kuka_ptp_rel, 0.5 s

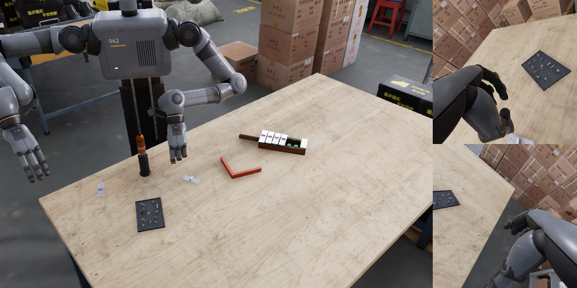R joints 26 91 -32 118 85 -45 7, 556 -322 259, 0 0 -100, 87 50 0, 96, tips 17 -13 122, 29 106 123, 6 107 125, -18 107 121. L joints 10 43 -49 131 1 -84 65, 449 117 138, 0 0 -100, -100 -4 0, 5, tips 17 -31 107, 25 -62 109, 6 -44 75, -13 -40 67. Torso joints 701. Base. Camera 1529 95 991, -80 13 -59, 17 99 -1

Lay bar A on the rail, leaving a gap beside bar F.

L: PTP_REL {A1 -13.44, A2 0.45, A3 1.73, A4 -2.76, A5 -12.69, A6 -1.52, A7 17.09}
L: GRIP(5.0)
